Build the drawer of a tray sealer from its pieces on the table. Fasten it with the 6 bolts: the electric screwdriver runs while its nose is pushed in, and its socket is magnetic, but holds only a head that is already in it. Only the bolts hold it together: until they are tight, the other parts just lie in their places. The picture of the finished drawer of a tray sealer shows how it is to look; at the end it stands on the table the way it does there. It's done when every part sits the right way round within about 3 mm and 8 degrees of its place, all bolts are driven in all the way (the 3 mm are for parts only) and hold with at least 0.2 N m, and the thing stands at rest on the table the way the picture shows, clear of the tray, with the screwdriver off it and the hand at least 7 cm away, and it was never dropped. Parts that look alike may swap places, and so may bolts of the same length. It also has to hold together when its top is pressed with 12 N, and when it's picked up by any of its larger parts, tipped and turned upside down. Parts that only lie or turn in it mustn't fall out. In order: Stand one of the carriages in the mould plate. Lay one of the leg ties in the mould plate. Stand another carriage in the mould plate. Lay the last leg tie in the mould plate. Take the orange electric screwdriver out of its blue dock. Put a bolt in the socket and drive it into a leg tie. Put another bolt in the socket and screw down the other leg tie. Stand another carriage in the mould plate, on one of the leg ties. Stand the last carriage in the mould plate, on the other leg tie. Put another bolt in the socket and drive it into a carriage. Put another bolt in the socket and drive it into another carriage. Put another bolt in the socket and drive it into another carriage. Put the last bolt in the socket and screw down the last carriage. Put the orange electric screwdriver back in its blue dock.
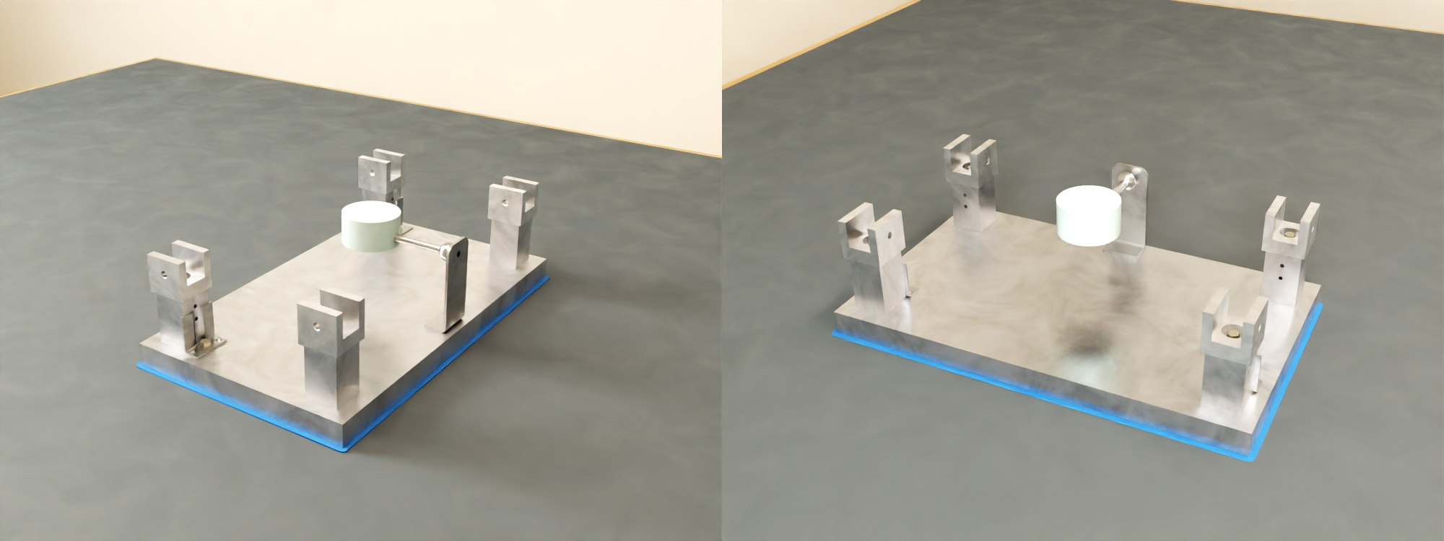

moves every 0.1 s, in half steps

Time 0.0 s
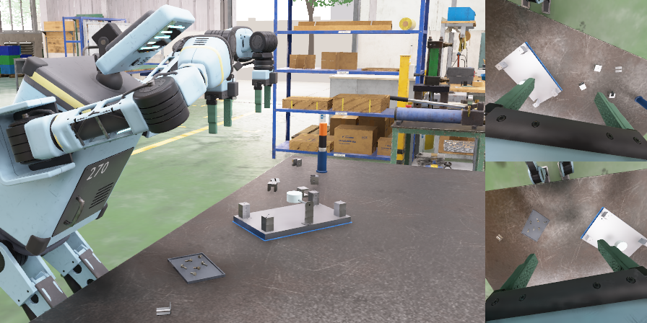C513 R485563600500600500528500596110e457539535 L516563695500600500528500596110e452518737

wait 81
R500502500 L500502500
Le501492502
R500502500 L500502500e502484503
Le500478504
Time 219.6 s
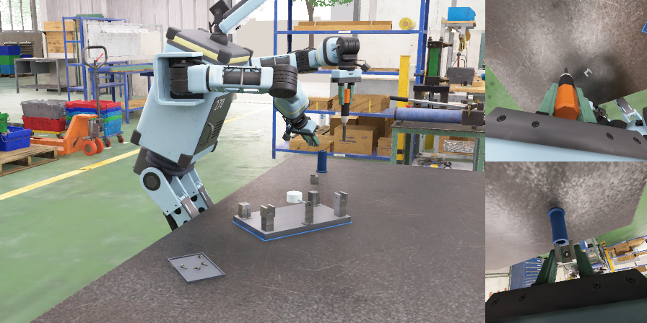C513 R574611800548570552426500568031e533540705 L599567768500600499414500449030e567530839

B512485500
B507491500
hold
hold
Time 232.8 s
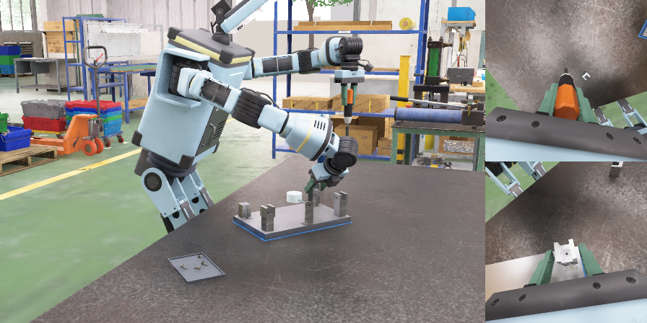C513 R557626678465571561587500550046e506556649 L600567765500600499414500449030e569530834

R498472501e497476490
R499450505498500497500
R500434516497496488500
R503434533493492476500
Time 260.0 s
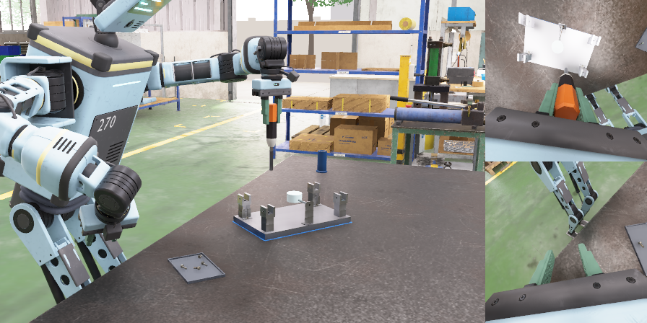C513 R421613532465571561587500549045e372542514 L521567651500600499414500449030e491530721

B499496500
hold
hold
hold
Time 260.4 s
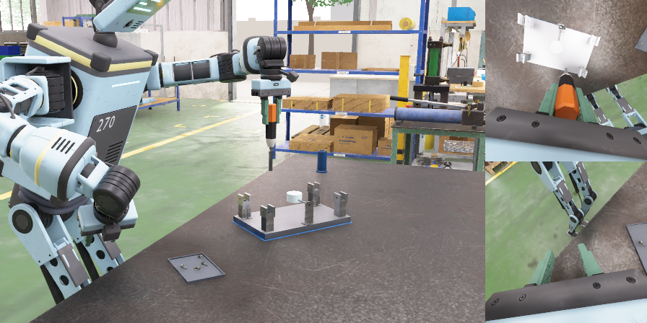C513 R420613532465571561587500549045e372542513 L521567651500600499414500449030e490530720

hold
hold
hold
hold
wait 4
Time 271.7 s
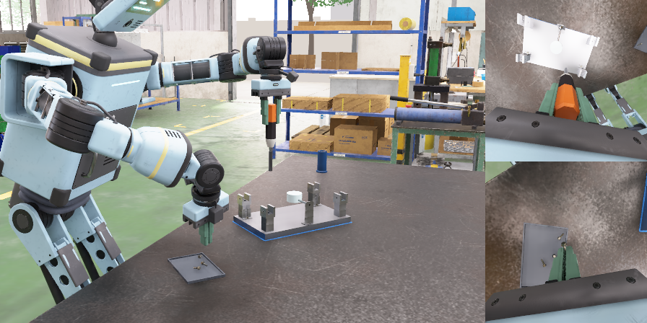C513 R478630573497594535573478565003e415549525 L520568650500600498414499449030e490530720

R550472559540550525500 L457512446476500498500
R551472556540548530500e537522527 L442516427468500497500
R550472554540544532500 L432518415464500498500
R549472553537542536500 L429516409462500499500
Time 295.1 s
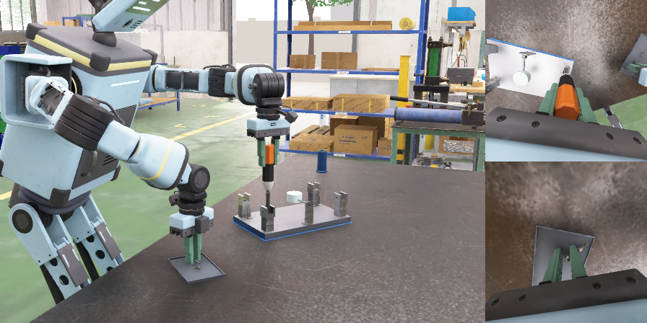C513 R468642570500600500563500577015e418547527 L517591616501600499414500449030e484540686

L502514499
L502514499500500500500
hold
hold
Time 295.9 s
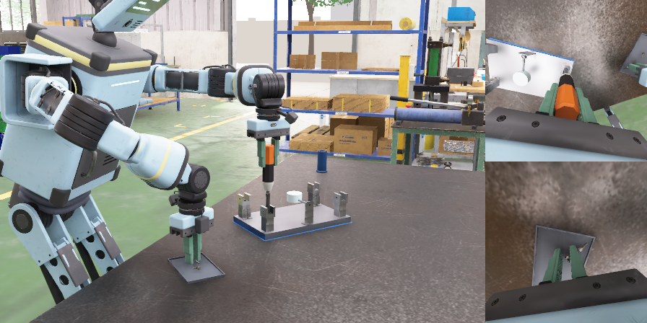C513 R468642570500600500563500577015e418547527 L517591616500600499414500449030e484540686

L502514499
hold
hold
L500514500
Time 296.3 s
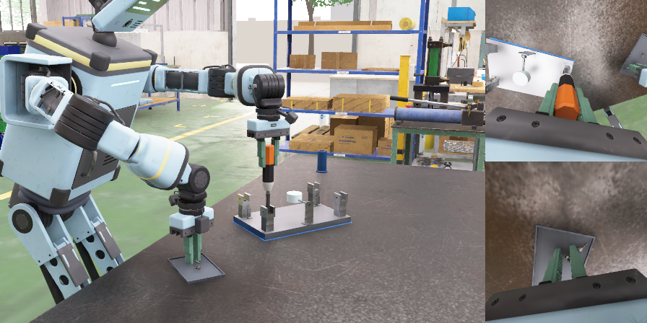C513 R468642570500600500563500577015e418547527 L517591616500600499414500449030e484540686

hold
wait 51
R502502499 L502512499
R507502496 L502498499
R511500491500502500503 L502478499
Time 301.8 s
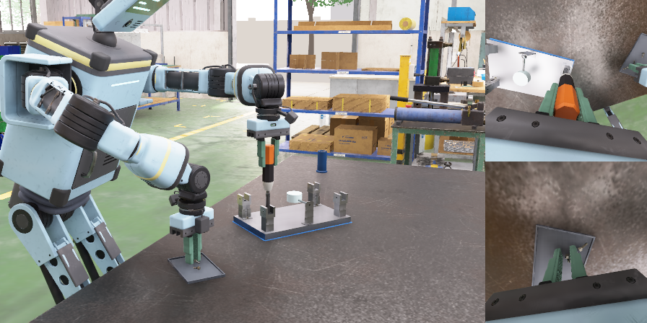C513 R468642569500600500563500578015e418547527 L517591616500600499414500449030e484539686

R514500488500504500503 L502458499
R513500490500502500496 L502436499
R509500492500502500500 L500440500
R508500493e506494503 L499454498
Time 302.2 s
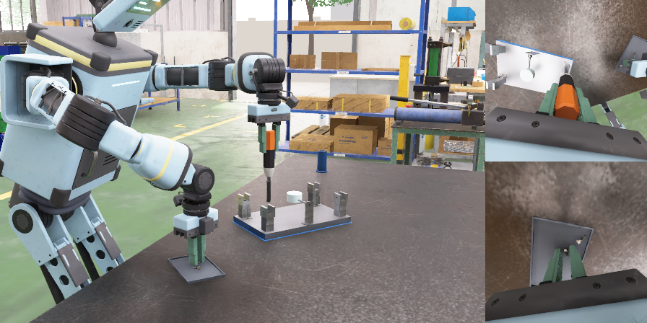C513 R471642567500600500565500576014e419547528 L518580616501600499414500449030e484533686

R509502492500502500500 L499476498
R509502492
hold
hold
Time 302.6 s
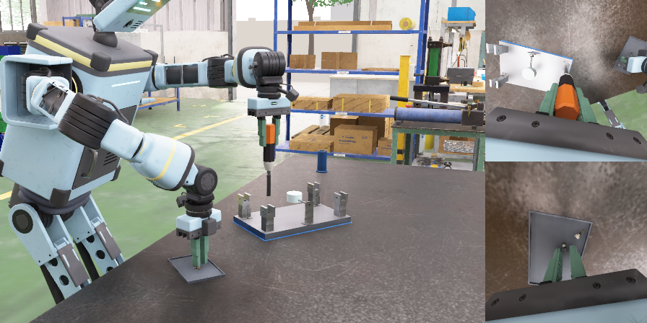C513 R473642566500600500565500576014e420546528 L518577616501600499414500449030e484532685

R500502500500500500486
hold
hold
hold
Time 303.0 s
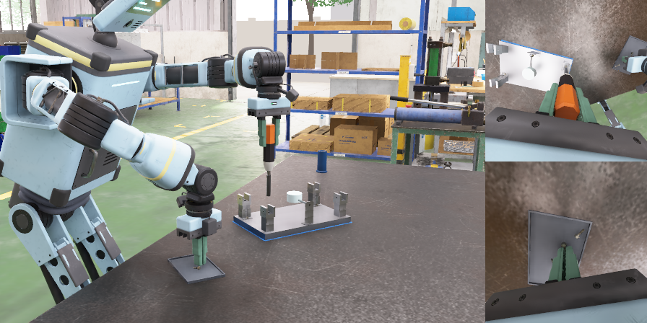C513 R473642566500600500565500576003e420547528 L518577616501600499414500449030e484532685

hold
hold
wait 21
R500498500500502500500
R502480503503504501500
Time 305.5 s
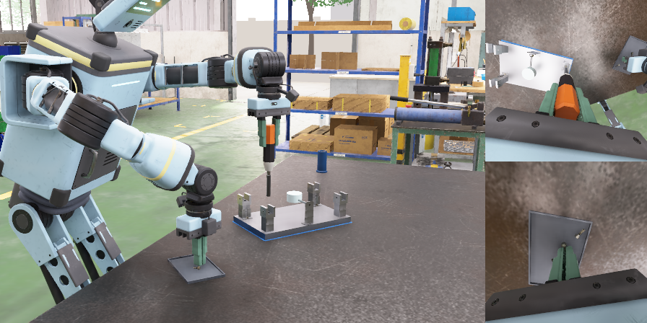C513 R473642566499600500566500575003e420547528 L518577616501600499414500449030e484532685

R509460511510508501500
R523454528525522504500
R536458546541536506500
R546464555548542511500
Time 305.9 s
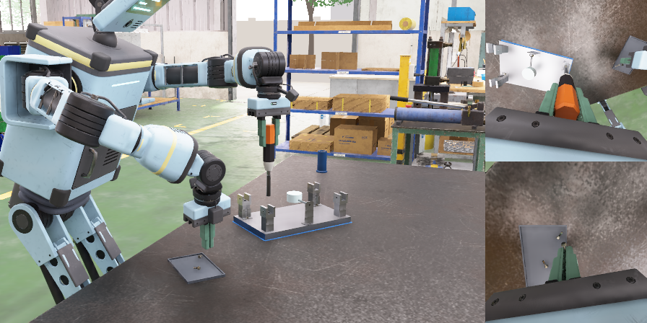C513 R478632573498597523580488559003e419546527 L517577616501600499414500449030e484532685

R549466557551544517500 L498498501
R549466557551542521500 L482498501488500500500
R547466554549540525500 L464496502477500500500
R543468551545534525500 L449494504467500498500
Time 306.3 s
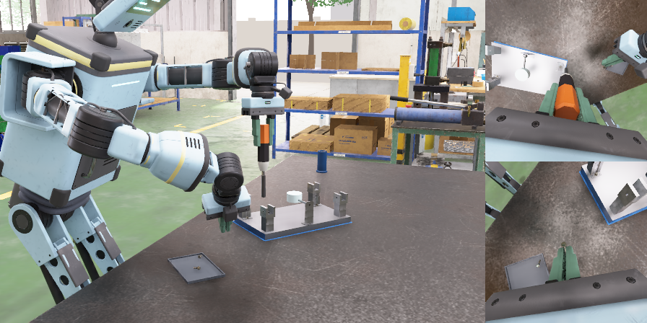C513 R489625586495581558596488526003e423553531 L512577616502599487414495449030e487534693

R540470546540530525500 L438492501461500497500
R533474537534524522500 L432496498460500498500e517532589
R525478527527518519500e519518521 L428506496456500500500
R517488518519512512500 L442514492463500500500
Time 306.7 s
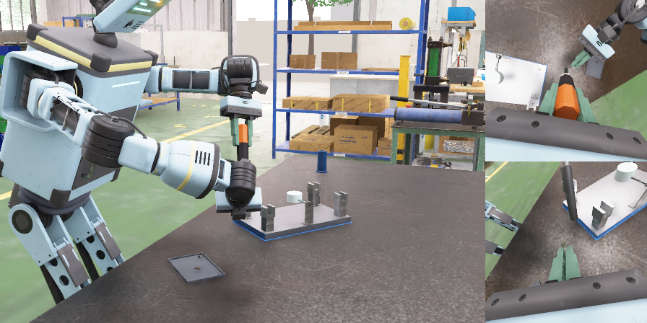C513 R496620593494564577600500508003e427559537 L498578615504590457414481453030e490542713

R508494509 L470520488481502499500
L489520488494502501500
R499500498500500500500
L499500498
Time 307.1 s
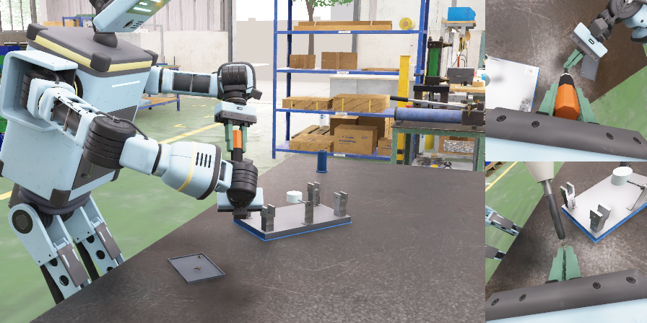C513 R496619593495563578600500507003e428559538 L495581613503588453414479454030e490546715

R500500500
hold
hold
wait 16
R501496502
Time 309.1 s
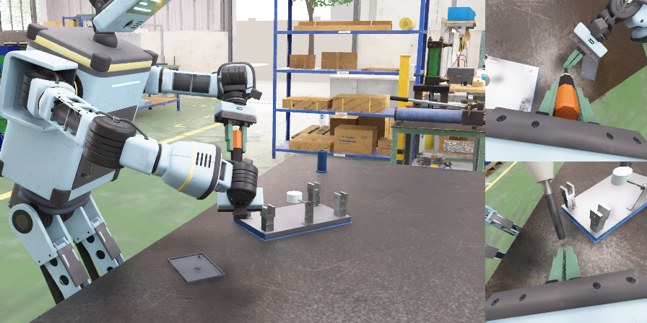C513 R496619594494563578600500507003e428559538 L495581613503588453414479454030e490546715

R500492504
R500490504
R498492501
R498494501
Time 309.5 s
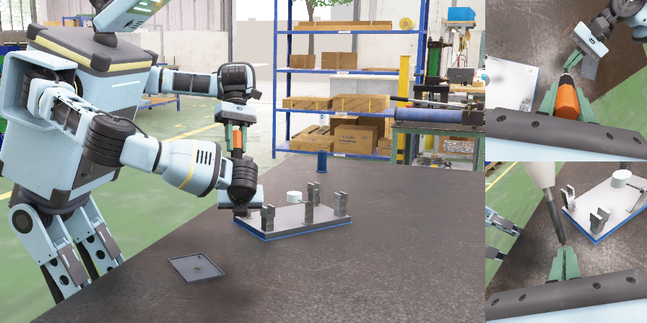C513 R496618594494563578600500507003e428558537 L495581613503588453414479454030e490546715

hold
R501496502501500502500
R501496502
R501496502
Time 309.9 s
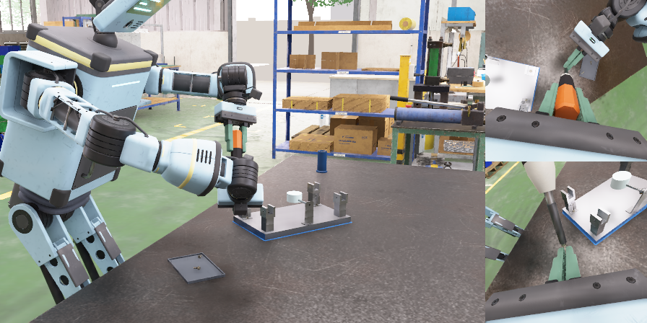C513 R496617594494562578600501507003e428558537 L495581613503588453414479454030e490546715

R498496501
R499494503
hold
R500496504500500500500
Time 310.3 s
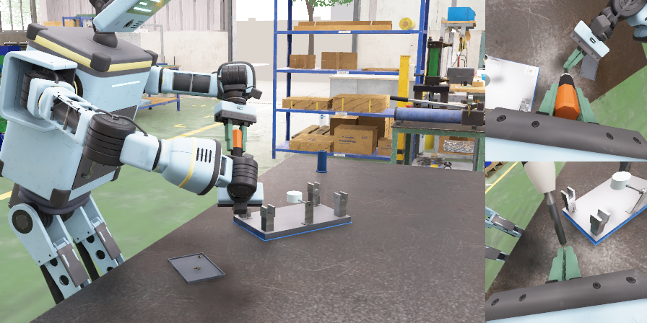C513 R496617595494563578600501507003e428558537 L495580614503588453414478454030e490546715

R499496503
hold
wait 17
R499498503
R498500501
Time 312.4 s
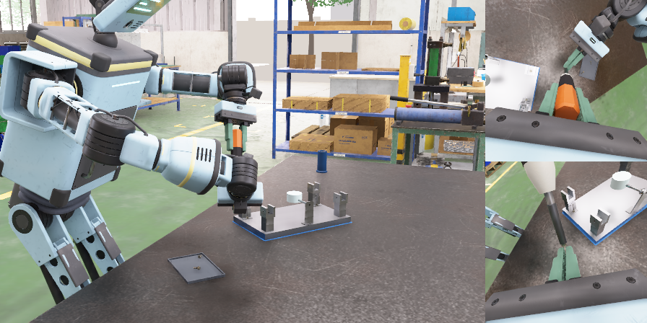C513 R496616595494563577600501506003e428558537 L495580614503588453414478454030e490546715

R498502501
R501502502
hold
R499500503
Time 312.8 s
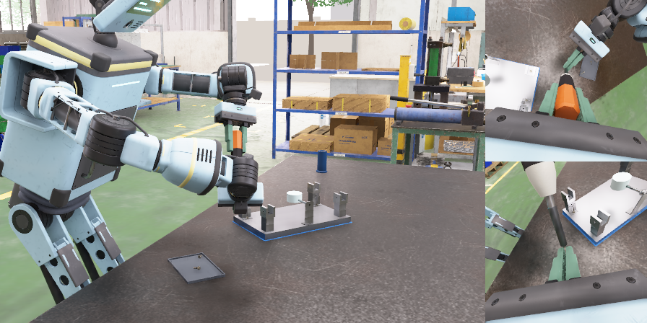C513 R496617595494563578600501507003e428558537 L495581613503588453414479454030e490546715

hold
R500500500 L500496500
L500496500497500499500
R500500500
hold
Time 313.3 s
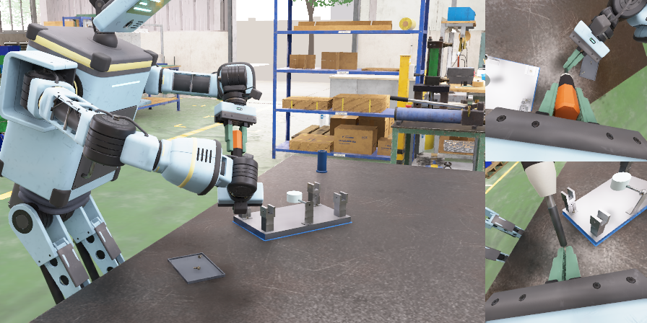C513 R496616595494563578600501507003e428558537 L495581614503588453414479454030e490546715

hold
R500500500
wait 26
R498502501500500500514
R498502501500500500512
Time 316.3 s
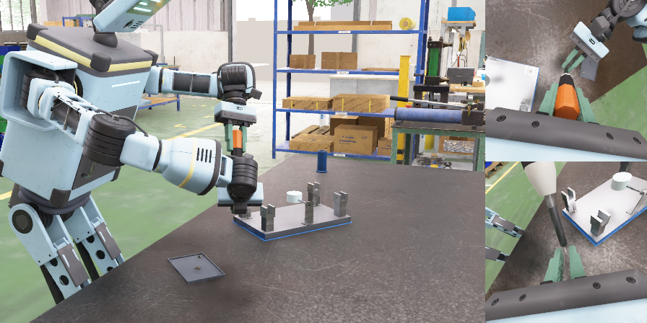C513 R496617595494563578600501507017e428558537 L495581613503588452414479455030e490546715

R500500500
hold
hold
R500494488498504504500
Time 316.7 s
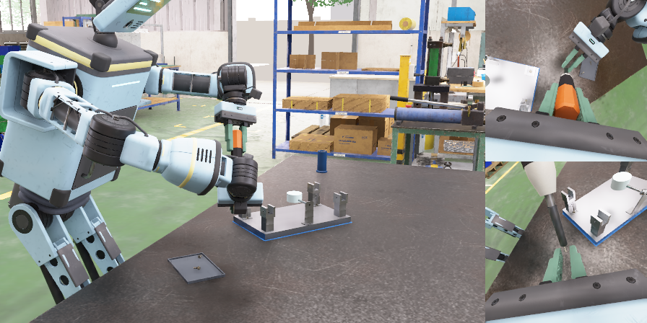C513 R496617595494563578600502506015e428558537 L495581613503588452414478455030e490546715

R496486470493508508500
R488492459484520521500 L499486510502500499500
R474508459473534534500 L500470523504500500500
R468518461468544540500e480452474 L506470554519500501500
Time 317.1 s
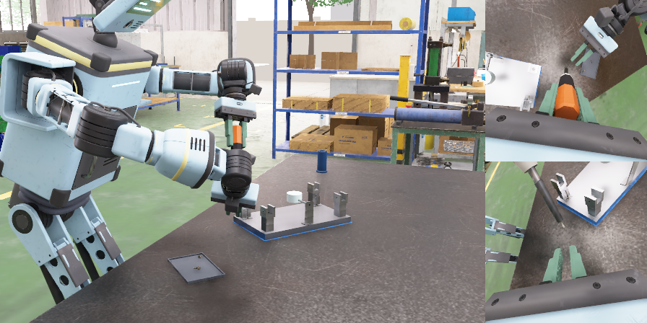C513 R492616586496573568597520485015e425552533 L495577617503590456414480454030e490544717

R465524460466548541503 L515484590539500503500
R465524460467550538500 L525492610550498503500
R465526460465554534495 L526498612555500503500
R467524459465556532500 L519508588543500503500
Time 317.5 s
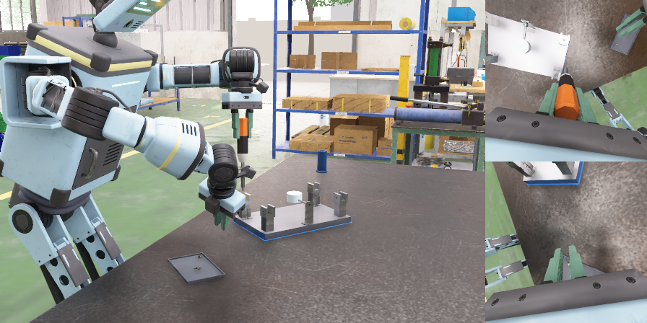C513 R485622578497588548574534442013e421543529 L500576640501600491414496449030e490535720

R464522458468558528500 L511522554526500501500
R464520458467560524500 L503522526512500500500
R465520460465562520500e489470493 L501508509504500500500
R466520462466562517500e486488492
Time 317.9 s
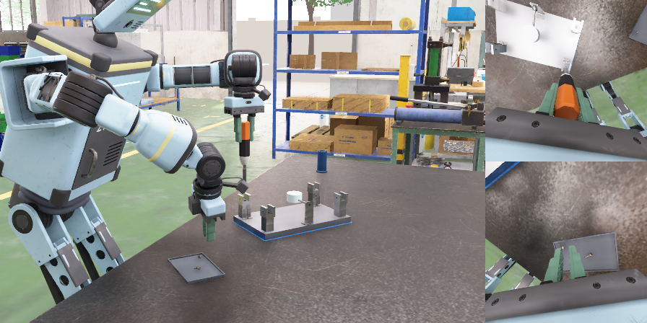C513 R477627569499597526534524409013e418535526 L501580645501600499414500449030e490535722

R465520460469562514500e479508487 L499498498
R467526459468564509500
R469538462468562505500e489518493
R480540474478546501500
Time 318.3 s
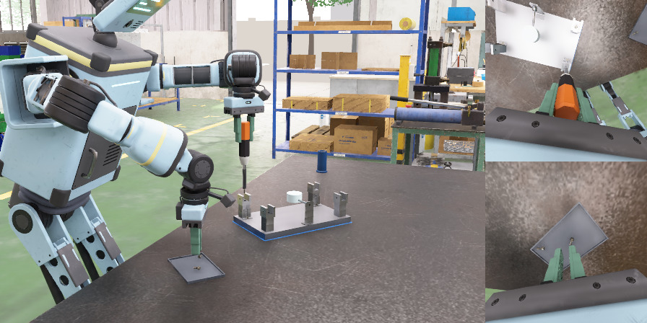C513 R471633560500600503489503401013e415537524 L501580645501600499414500449030e490535721

R488544486488524500500
R497532495496508500500
R499514498498502501500
hold
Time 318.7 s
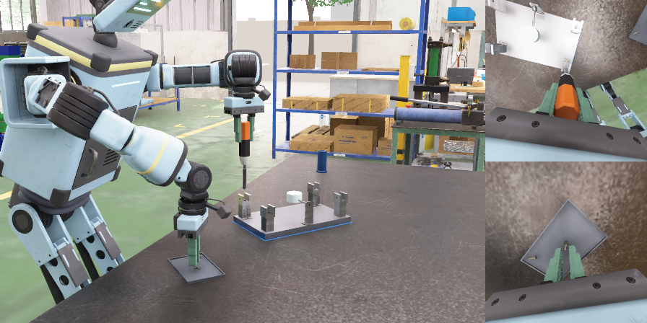C513 R470639559500600499482499402013e416541525 L501579645501600499414500449030e490535721

hold
hold
hold
hold
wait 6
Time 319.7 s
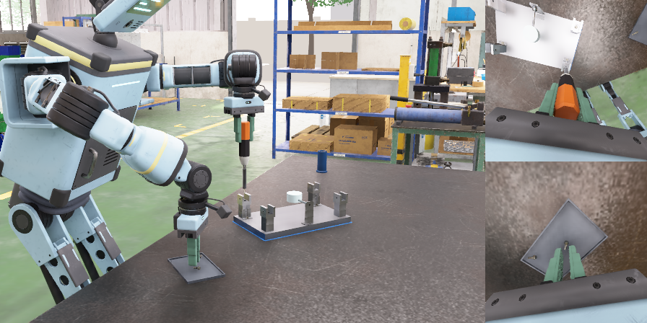C513 R470639559500600500482499402013e416541525 L501580645501600499414500449030e490535721

hold
hold
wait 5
R500500500500508500500 L500504500
R499502503500518500500 L500512500
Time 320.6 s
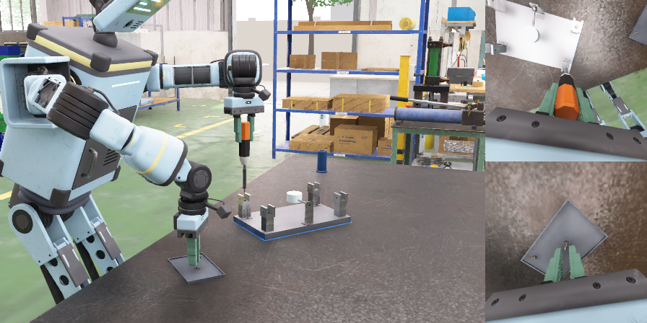C513 R470639559500600500480500402013e416541525 L501580645501600499414500449030e490536721

R498504501500528500500 L498520501
R498506501500536500500 L498522501
R498504501500536500500 L498520501
R498504501500528500500 L500516500
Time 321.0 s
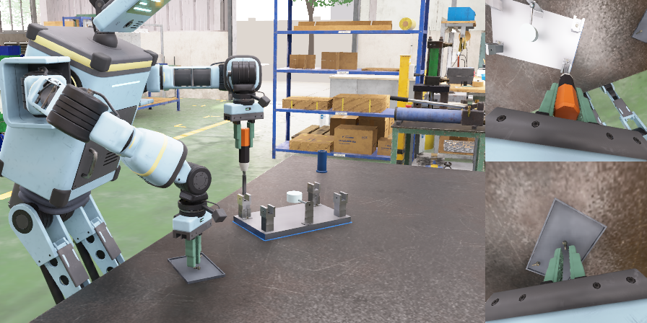C513 R470640559500600500457500410013e416542525 L500585645501600499414500449030e490538722

R500504500500518500500 L500510500
R500508500 L500506500
R500510500 L500504500
R498508501
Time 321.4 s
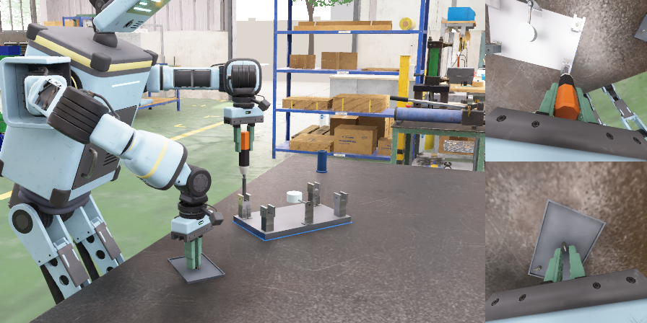C513 R470641559500600500449500414013e416543525 L501587645501600499414500449030e490539722

R500504500 L498500501
R500504500 L498502501
L500502500
R501502502500500500487
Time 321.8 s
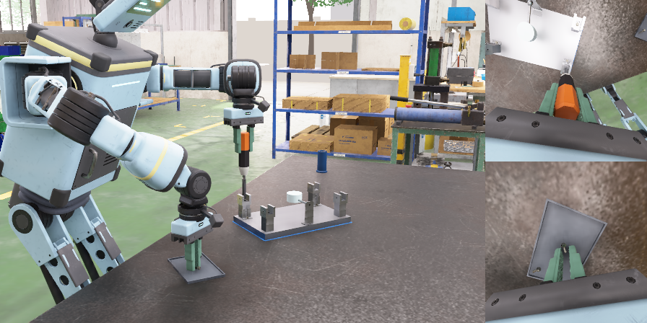C513 R469642559500600500450500414013e416544525 L500588645501600499414500449030e490540722

L500500500
L500502500
hold
hold
